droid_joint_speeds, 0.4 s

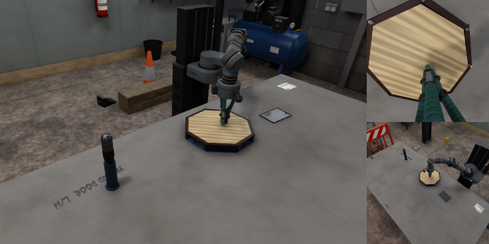R joints -14 68 52 52 -27 90 75, 496 -353 59, -1 0 -100, -41 91 0, 6. Torso joints 612. Base. Camera 1182 -1231 715, -63 58 -52, 66 75 4

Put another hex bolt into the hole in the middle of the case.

[-0.02, 0.02, 0.01, 0.01, 0.01, -0.02, 0.00, 0.95, 0.000, 0.000, 0.000, 0.000]
